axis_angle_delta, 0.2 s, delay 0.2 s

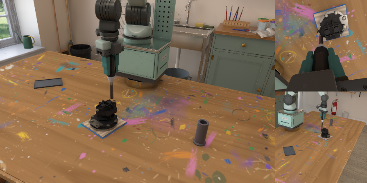R 393 44 223, 0 1 -100, 94 -34 -1, 30. Camera 1057 463 545, -80 -37 -47, -43 90 3

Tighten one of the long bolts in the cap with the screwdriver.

position: -0.4 0.9 -0.3; rotation: 0.00 0.00 1.00 1.0; gripper: 0.0
